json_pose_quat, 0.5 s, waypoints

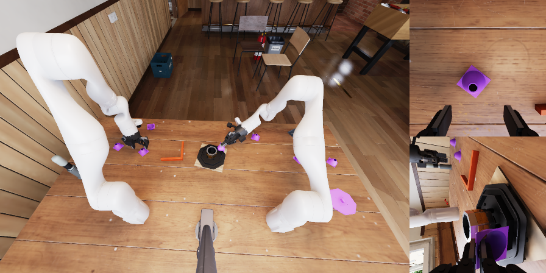R 440 -86 87, -49 78 -40, 21 -33 -92, 4. L 397 412 86, 0 0 -100, 0 -100 0, 67. Camera -85 4 819, 62 3 -79, 5 -100 0
{"right": {"position": [0.440, -0.086, 0.087], "rotation": [0.528, -0.802, -0.233, 0.153], "gripper": 0.004}, "left": {"position": [0.397, 0.412, 0.086], "rotation": [0.001, -1.000, 0.001, -0.002], "gripper": 0.067}}

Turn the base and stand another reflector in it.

{"right": {"position": [0.438, -0.080, 0.084], "rotation": [0.532, -0.796, -0.240, 0.160], "gripper": 0.000}, "left": {"position": [0.398, 0.413, 0.082], "rotation": [0.001, -0.999, -0.044, -0.002], "gripper": 0.063}}
